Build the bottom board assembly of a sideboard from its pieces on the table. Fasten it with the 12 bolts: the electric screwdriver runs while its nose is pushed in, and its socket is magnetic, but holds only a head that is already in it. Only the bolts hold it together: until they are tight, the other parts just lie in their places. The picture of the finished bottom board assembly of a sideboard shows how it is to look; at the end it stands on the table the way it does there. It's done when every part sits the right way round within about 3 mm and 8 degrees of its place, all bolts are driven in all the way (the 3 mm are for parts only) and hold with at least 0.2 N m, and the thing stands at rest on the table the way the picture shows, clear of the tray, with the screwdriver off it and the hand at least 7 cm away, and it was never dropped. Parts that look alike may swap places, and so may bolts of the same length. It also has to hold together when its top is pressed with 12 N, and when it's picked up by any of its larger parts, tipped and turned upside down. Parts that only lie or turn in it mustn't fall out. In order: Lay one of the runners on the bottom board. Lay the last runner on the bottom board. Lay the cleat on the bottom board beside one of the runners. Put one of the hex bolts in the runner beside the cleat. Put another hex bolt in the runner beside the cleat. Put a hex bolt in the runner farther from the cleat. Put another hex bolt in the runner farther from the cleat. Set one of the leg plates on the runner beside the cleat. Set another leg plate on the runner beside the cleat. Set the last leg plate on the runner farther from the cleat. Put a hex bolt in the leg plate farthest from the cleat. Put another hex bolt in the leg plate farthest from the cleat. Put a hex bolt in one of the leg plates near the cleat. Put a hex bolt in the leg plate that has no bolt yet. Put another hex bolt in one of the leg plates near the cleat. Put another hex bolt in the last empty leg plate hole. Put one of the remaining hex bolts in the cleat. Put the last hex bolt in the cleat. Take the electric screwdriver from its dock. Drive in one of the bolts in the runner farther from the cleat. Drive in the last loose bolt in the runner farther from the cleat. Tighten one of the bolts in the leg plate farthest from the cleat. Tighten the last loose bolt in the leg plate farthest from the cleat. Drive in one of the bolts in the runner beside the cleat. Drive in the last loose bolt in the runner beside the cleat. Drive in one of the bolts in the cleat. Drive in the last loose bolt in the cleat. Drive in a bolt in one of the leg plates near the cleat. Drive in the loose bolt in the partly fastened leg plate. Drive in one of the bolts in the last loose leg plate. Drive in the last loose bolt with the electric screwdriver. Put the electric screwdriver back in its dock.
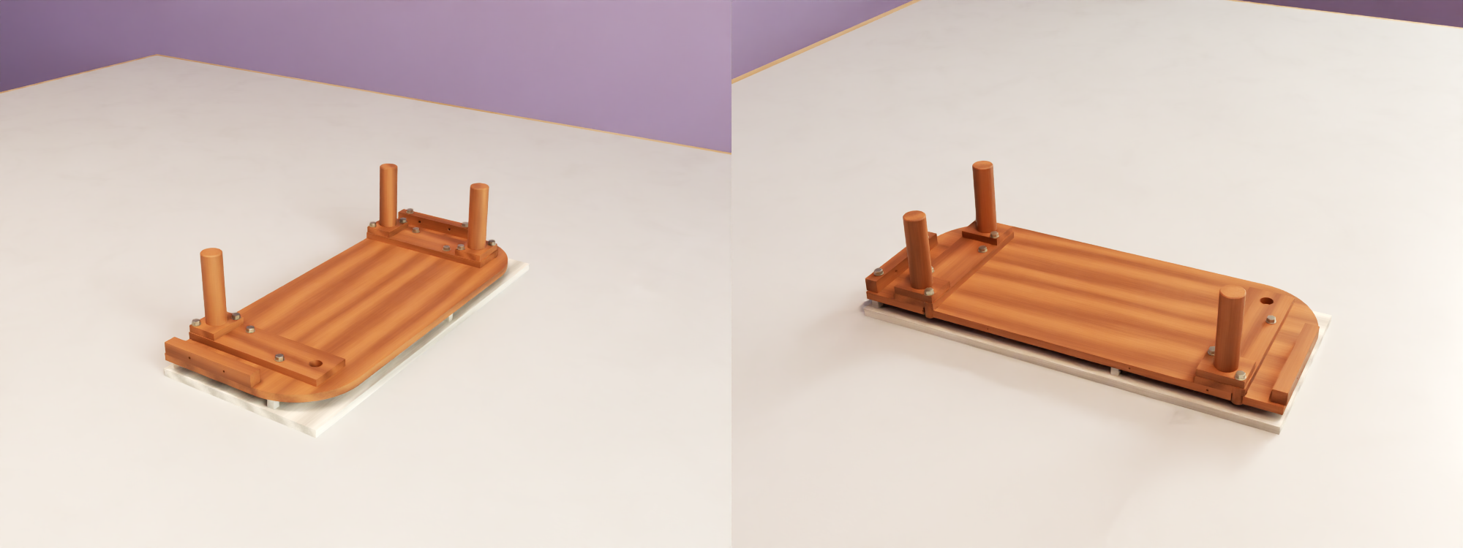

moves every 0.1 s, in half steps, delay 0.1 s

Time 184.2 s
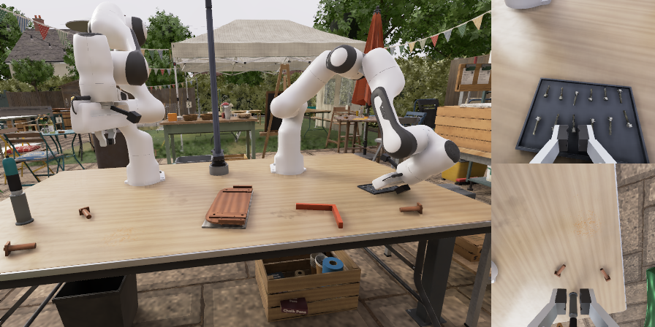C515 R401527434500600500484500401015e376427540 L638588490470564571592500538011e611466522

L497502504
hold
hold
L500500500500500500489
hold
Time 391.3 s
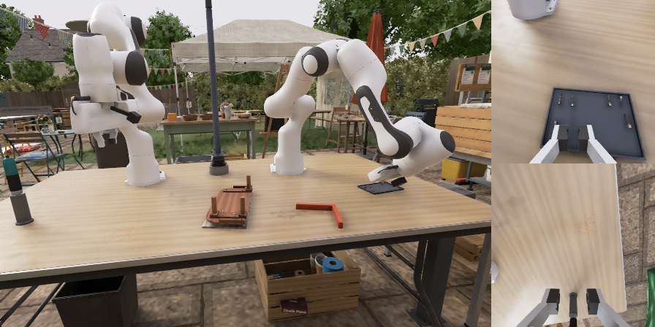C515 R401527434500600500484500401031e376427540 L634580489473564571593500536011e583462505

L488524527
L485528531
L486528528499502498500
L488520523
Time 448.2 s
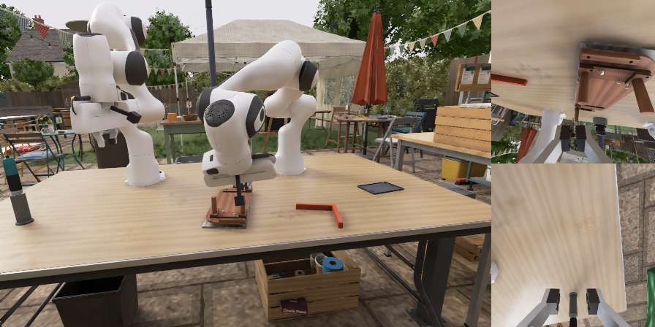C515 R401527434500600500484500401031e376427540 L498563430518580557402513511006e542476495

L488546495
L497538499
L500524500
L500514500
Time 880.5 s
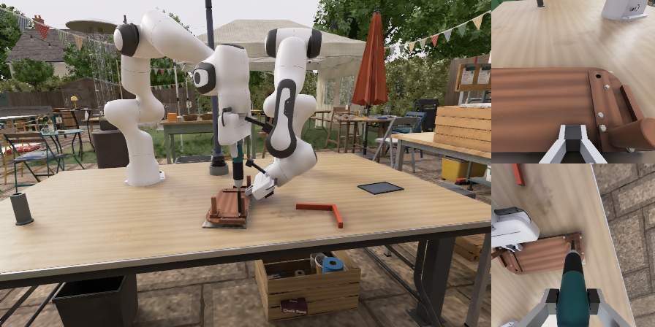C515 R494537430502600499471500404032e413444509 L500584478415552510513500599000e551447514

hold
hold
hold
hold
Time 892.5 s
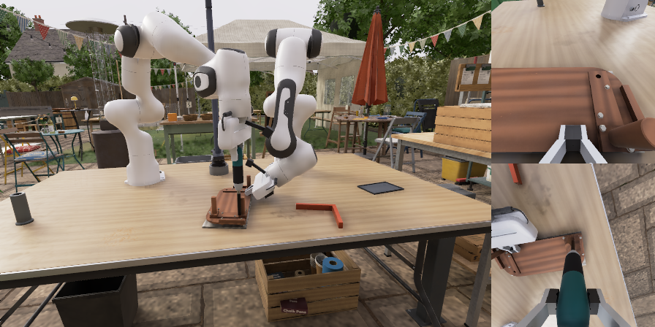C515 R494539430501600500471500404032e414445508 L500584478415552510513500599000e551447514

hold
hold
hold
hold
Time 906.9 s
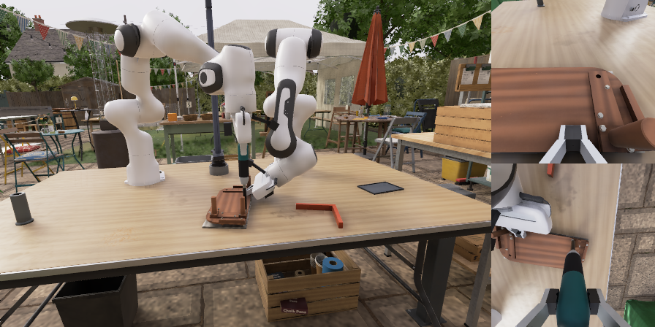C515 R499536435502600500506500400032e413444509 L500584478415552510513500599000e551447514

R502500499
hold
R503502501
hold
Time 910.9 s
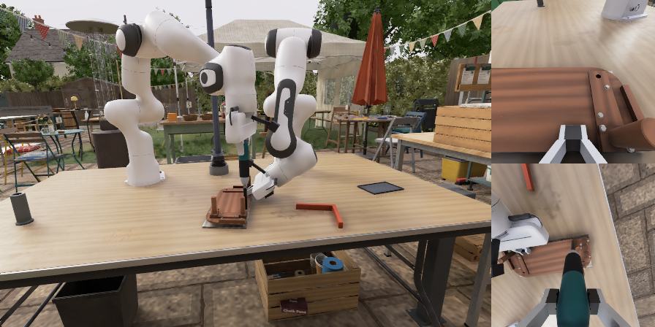C515 R499537435502600500471500404032e414444510 L500584478415552510513500599000e551447514

hold
hold
R500502500499500503500
hold
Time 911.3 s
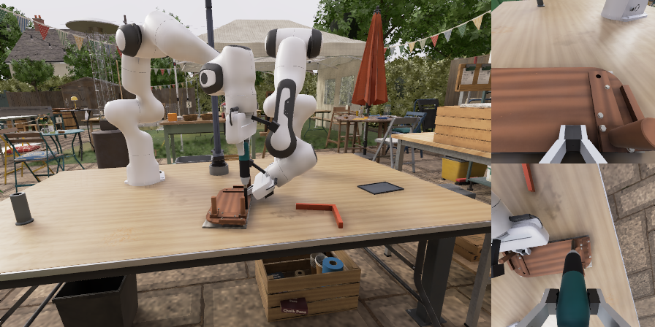C515 R499537435502600500471500404032e414444510 L500584478415552510513500599000e551447514

hold
R497502499
hold
hold
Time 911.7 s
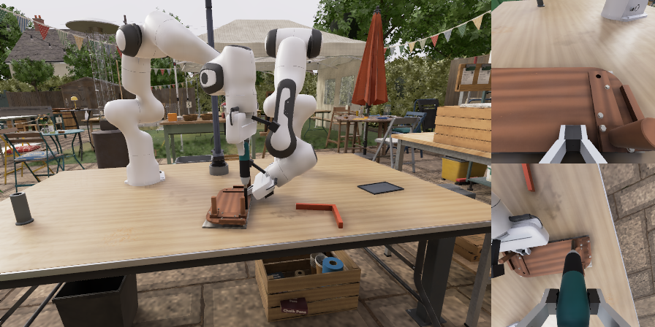C515 R499537435502600500471500404032e414444510 L500584478415552510513500599000e551447514

hold
hold
R500502500
hold
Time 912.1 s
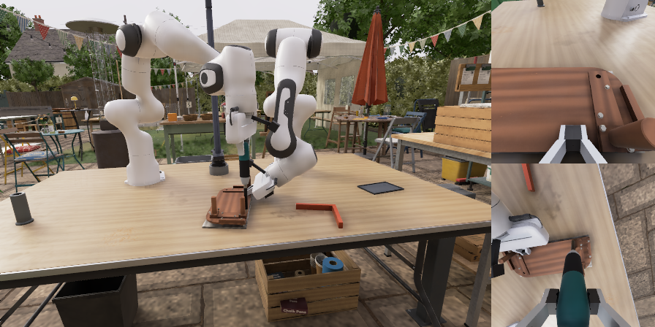C515 R499537435502600500471500404032e414444510 L500584478415552510513500599000e551447514

R502500499
hold
hold
hold
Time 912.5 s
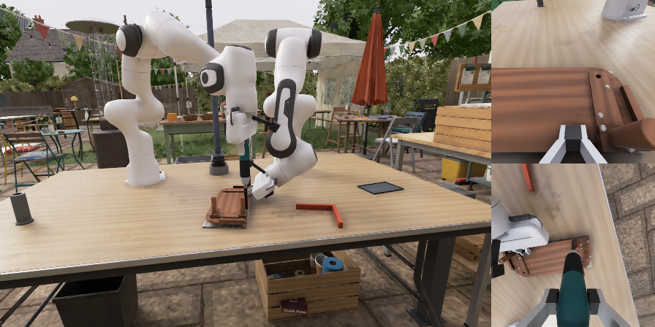C515 R499537435502600500471500404032e414444510 L500584478415552510513500599000e551447514

R497500499
hold
R497500499
hold
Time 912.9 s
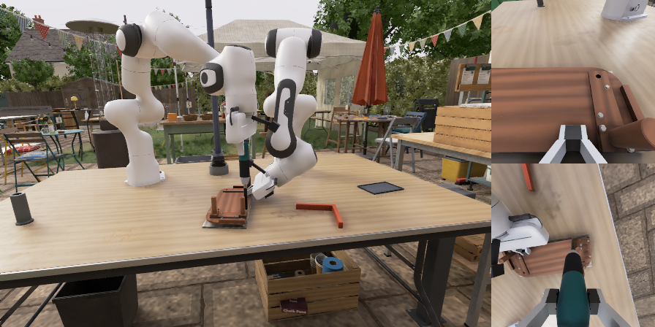C515 R499537435502600500471500404032e414444510 L500584478415552510513500599000e551447514

R500502500
R500504500
hold
hold
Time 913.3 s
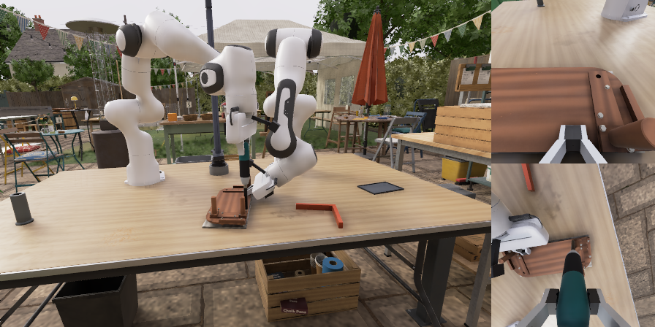C515 R499537435502600500471500404032e414444510 L500584478415552510513500599000e551447514

hold
hold
hold
hold
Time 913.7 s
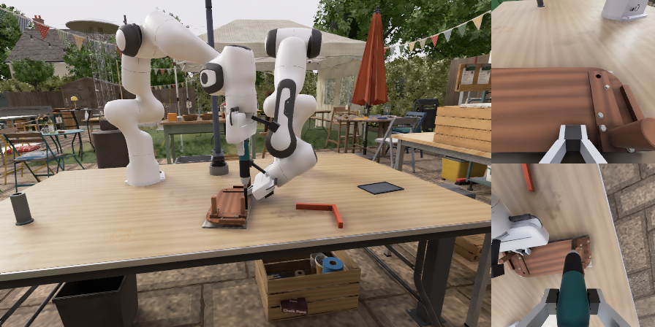C515 R499537435502600500471500404032e414444510 L500584478415552510513500599000e551447514

hold
hold
hold
hold
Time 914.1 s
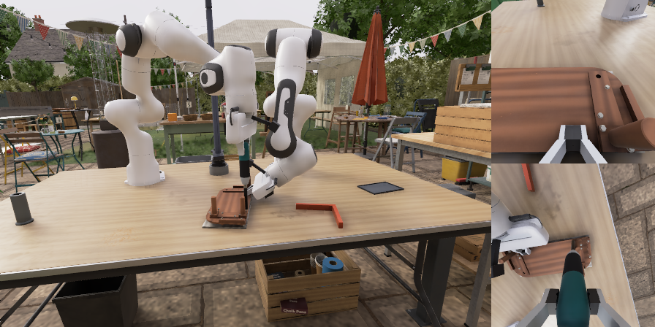C515 R499537435502600500471500404032e414444510 L500584478415552510513500599000e551447514

hold
R500502500
hold
R500500500
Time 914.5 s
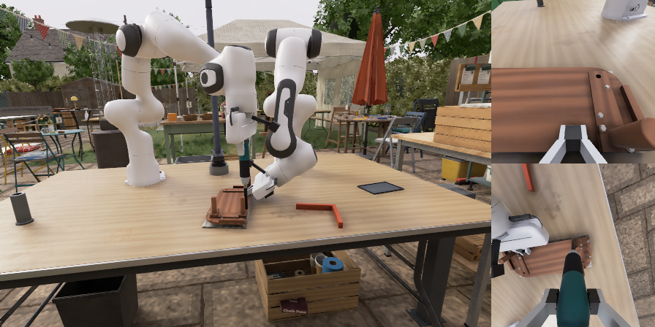C515 R499537435502600500471500404032e414444510 L500584478415552510513500599000e551447514

hold
R497500499
hold
hold
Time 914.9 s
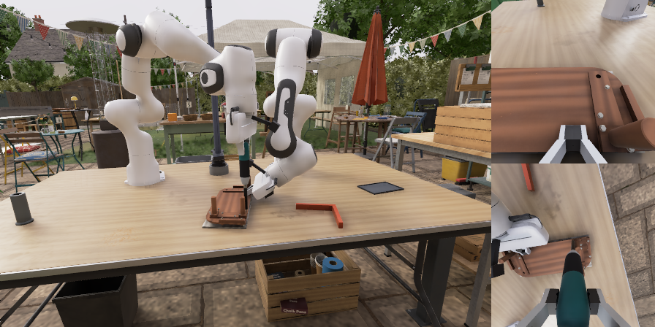C515 R499537435502600500471500404032e414444510 L500584478415552510513500599000e551447514

R499502498
hold
R500502500
R500504500
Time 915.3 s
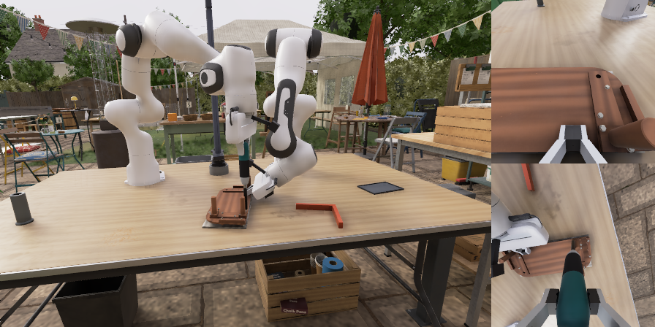C515 R499537435502600500471501404032e414444510 L500584478415552510513500599000e551447514

hold
R500504500
hold
hold
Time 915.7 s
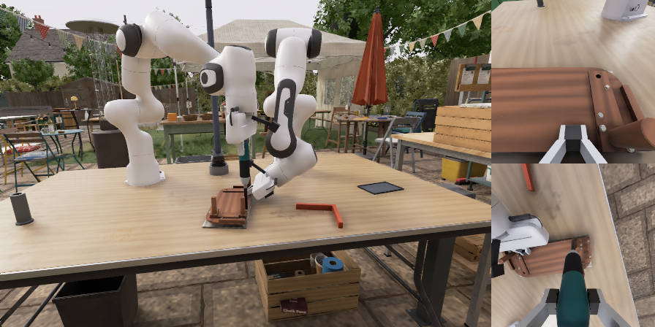C515 R499537435502600500471500404032e414444510 L500584478415552510513500599000e551447514

hold
hold
hold
hold
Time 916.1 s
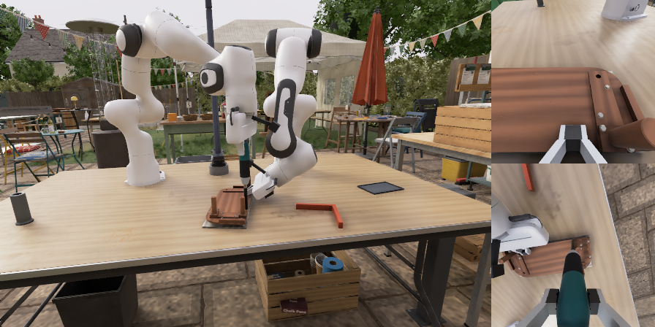C515 R499537435502600500471500404032e414444510 L500584478415552510513500599000e551447514

hold
hold
hold
hold
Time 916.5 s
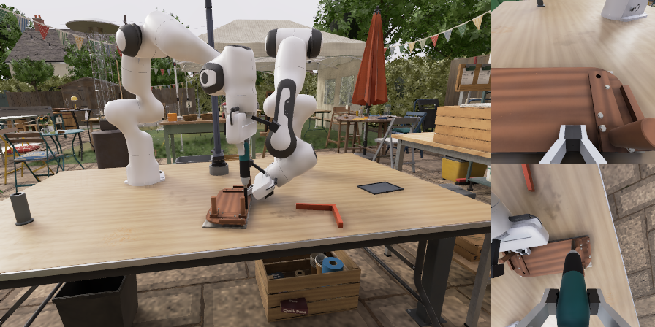C515 R499537435502600500471500404032e414444510 L500584478415552510513500599000e551447514

hold
hold
R500500500
hold
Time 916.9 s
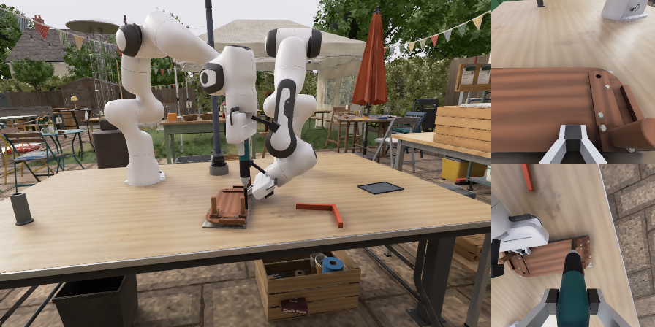C515 R499537435502600500471500404032e414444510 L500584478415552510513500599000e551447514

R500498500
R500492500
R501484502
R504472503500494500500
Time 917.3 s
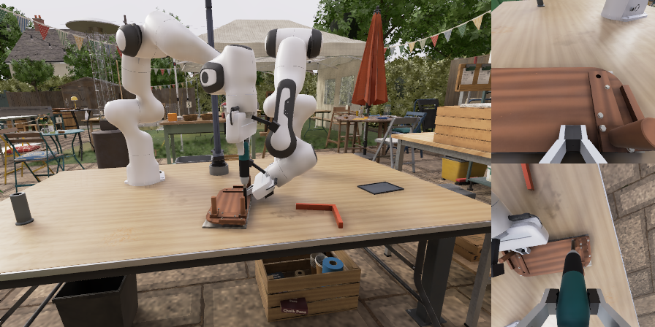C515 R499536435501600500471500404032e414444510 L500584478415552510513500599000e551447514

R504458503500486500500
R503452501500476500500
R503450501500468500500
R504456503500466500500
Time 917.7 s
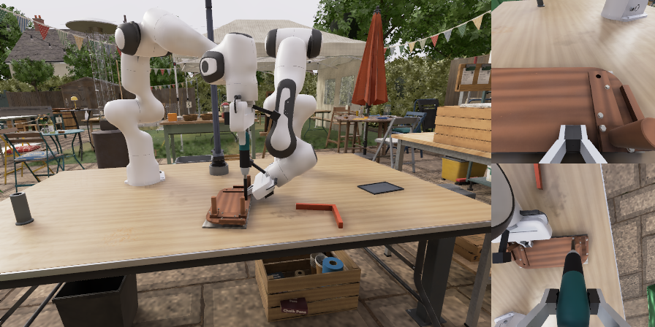C515 R500528436501600500484500401032e413442511 L500584478415552510513500599000e551447514

R501464502500468500500
R500480500500476500500
R500496500500486500500
hold
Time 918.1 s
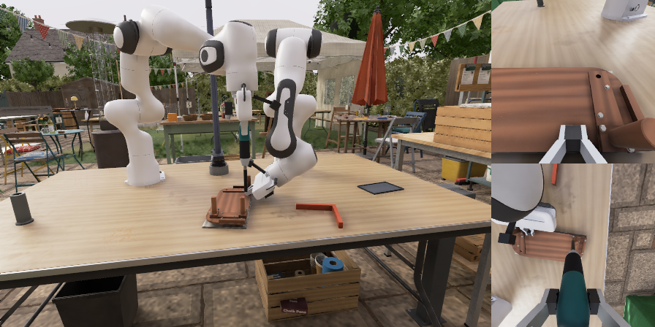C515 R500522436501600500504500400032e411441512 L500584478415552510513500599000e551447514

R500504500
R500500500
hold
hold
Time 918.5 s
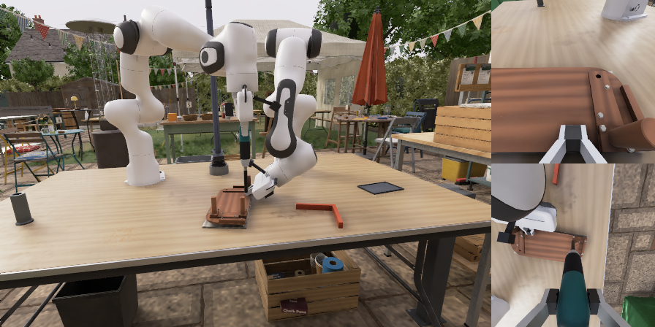C515 R500523436501600500505500400032e412441512 L500584478415552510513500599000e551447514

hold
hold
hold
hold
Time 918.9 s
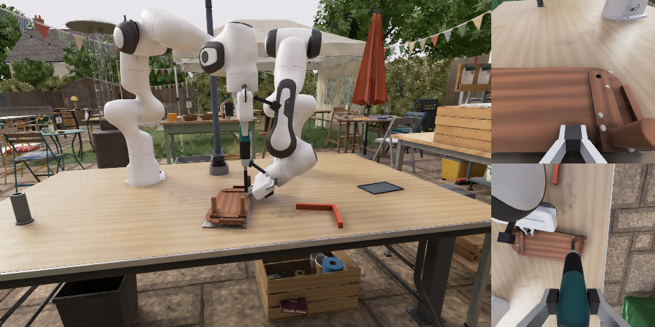C515 R500523436501600500505500400032e412441512 L500584478415552510513500599000e551447514

hold
hold
hold
hold
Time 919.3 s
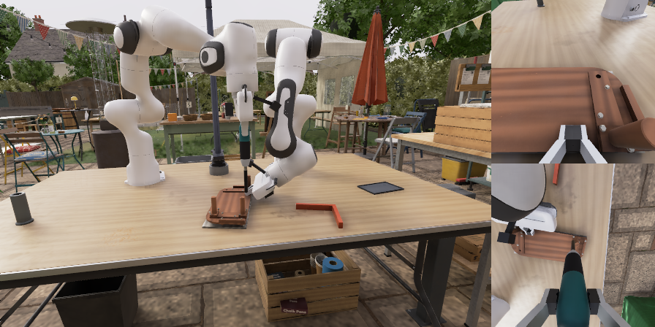C515 R500523436501600500505500400032e412441512 L500584478415552510513500599000e551447514

hold
hold
hold
hold
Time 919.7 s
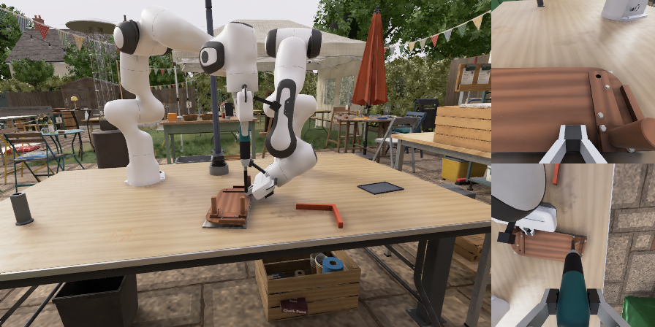C515 R500523436501600500505500400032e412441512 L500584478415552510513500599000e551447514

R500500500
R500504500502504499500
R502508499502508499500
R502510499500512500500
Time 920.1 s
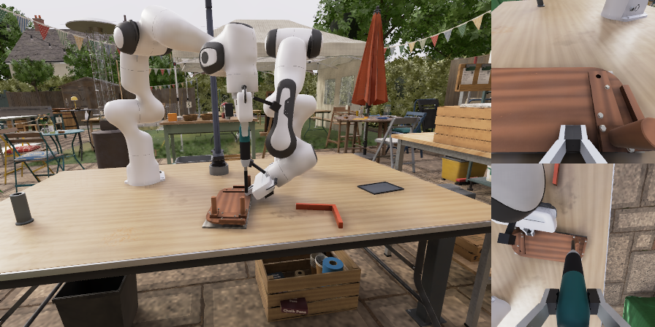C515 R500523436501600500503500400032e412441512 L500584478415552510513500599000e551447514

R502510499500512500500
R500510500500512500500
R500510500500512500500
R501510502500512500500
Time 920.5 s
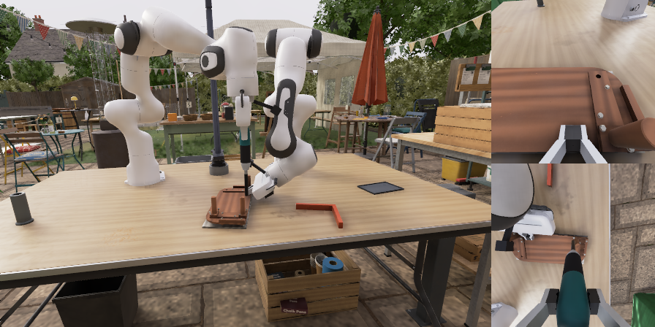C515 R500526436501600500494500400032e412442512 L500584478415552510513500599000e551447514

R500510500500512500500
R499510498500512500500
R500510500500512500500
R500510500500512500500
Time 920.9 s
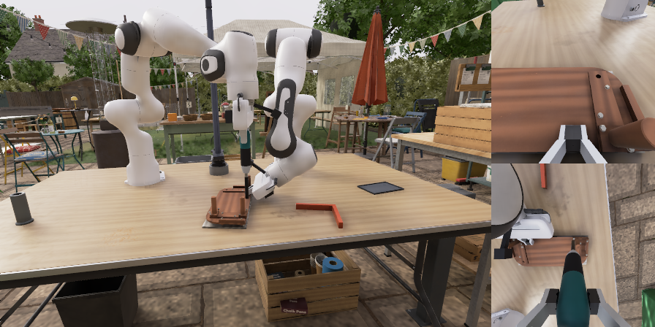C515 R500528436501600500485500401032e413442511 L500584478415552510513500599000e551447514

R500512500500512500500
R500510500500512500500
R500510500500510500500
R500510500500508500500
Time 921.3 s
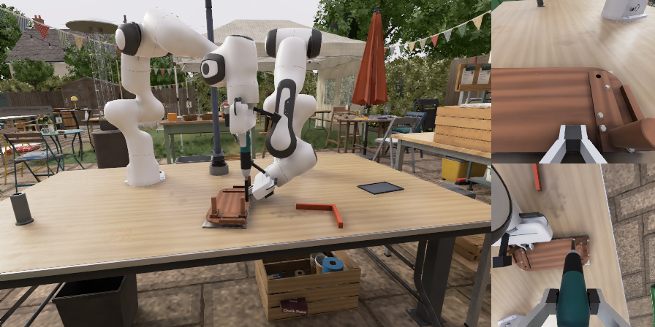C515 R500531436501600500477500403032e413443511 L500584478415552510513500599000e551447514

R500512500500508500500
R500512500500508500500
R499510498
R499510498
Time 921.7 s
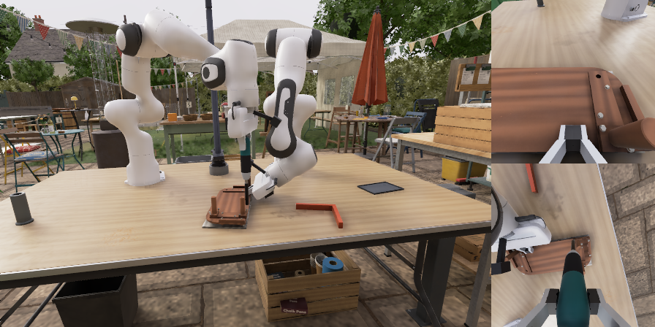C515 R500534436501600500471500404032e414443511 L500584478415552510513500599000e551447514

R499510498
R499508498
R499506498
hold
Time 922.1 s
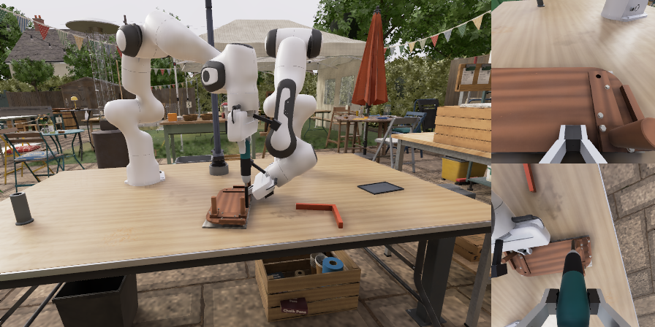C515 R500536436501600500471500404032e414444510 L500584478415552510513500599000e551447514

R499502498
hold
R502502499
hold
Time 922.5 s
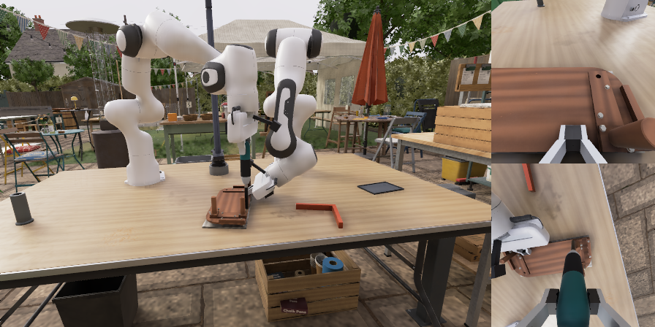C515 R500536435501600500471500404032e415444510 L500584478415552510513500599000e551447514

R501500502
hold
R499500503
R498500501
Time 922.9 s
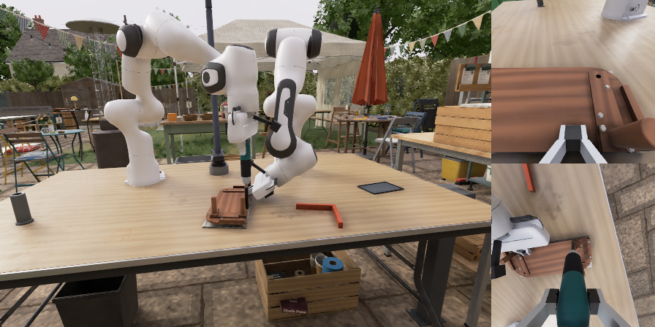C515 R500536436501600500471500404032e415444510 L500584478415552510513500599000e551447514

hold
R497500499
R499502498
R499502498500502500500
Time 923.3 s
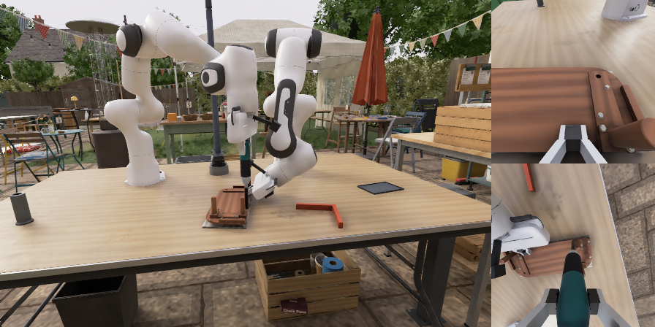C515 R500537436501600500471500404032e415444510 L500584478415552510513500599000e551447514

R499500498
hold
R496500497
R497498499
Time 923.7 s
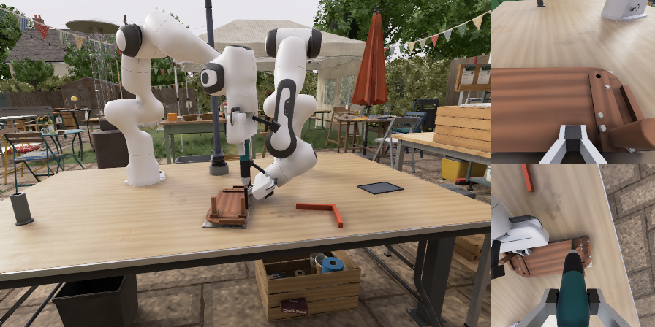C515 R500537435502600500471500404032e414444510 L500584478415552510513500599000e551447514

R497498499
hold
R500500500
hold
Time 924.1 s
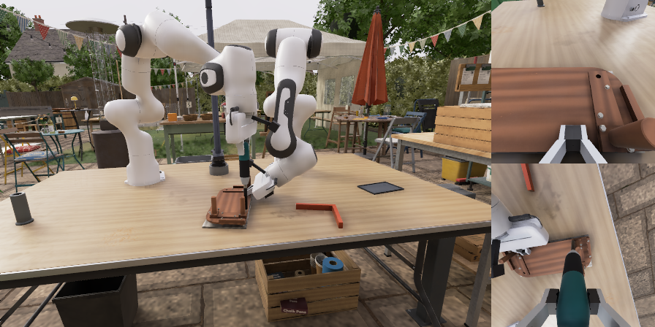C515 R499537435502600500471500404032e414444510 L500584478415552510513500599000e551447514

R500502500
hold
hold
hold
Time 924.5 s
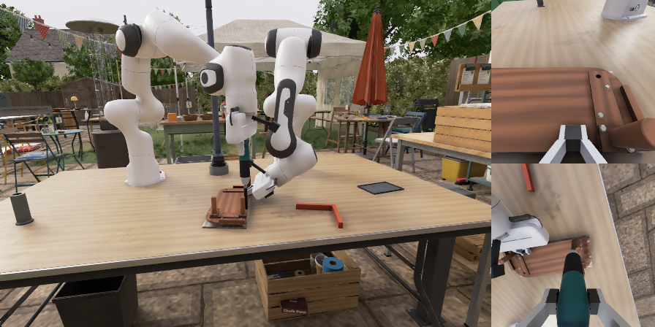C515 R499537435502600500471501404032e414444510 L500584478415552510513500599000e551447514

hold
hold
hold
hold
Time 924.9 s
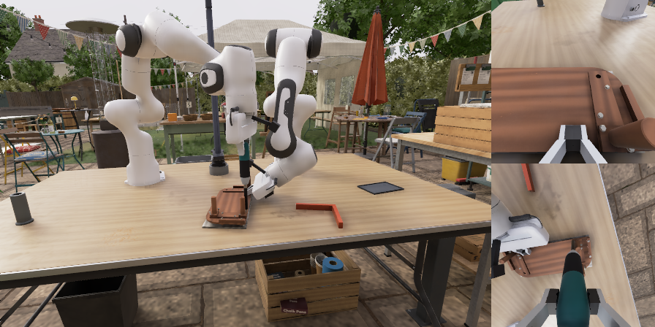C515 R499537435502600500471501404032e414444510 L500584478415552510513500599000e551447514

hold
hold
hold
hold
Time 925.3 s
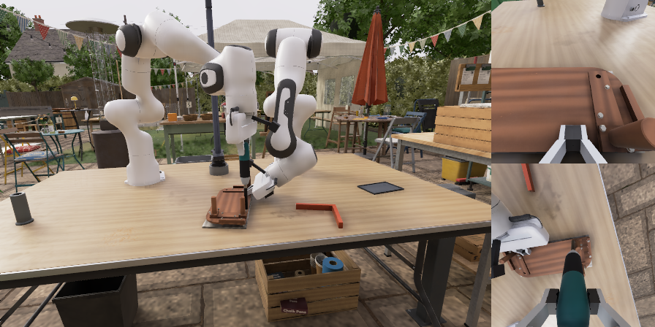C515 R499537435502600500471501404032e414444510 L500584478415552510513500599000e551447514

hold
hold
R500500500
hold
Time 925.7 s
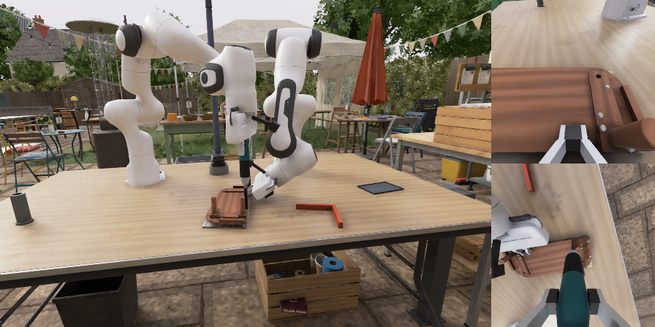C515 R499537435502600500471501404032e414444510 L500584478415552510513500599000e551447514

hold
hold
R499498498
hold
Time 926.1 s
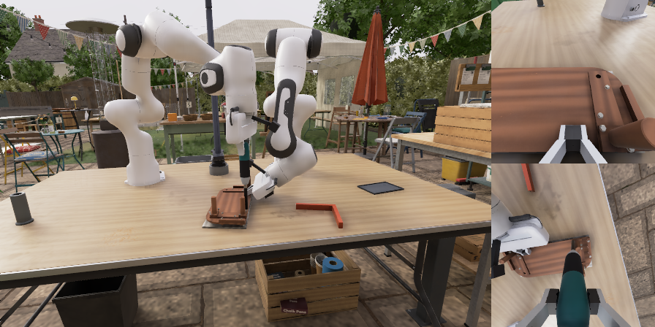C515 R499537435502600500471500404032e414444510 L500584478415552510513500599000e551447514

R499500498
hold
hold
R500502500
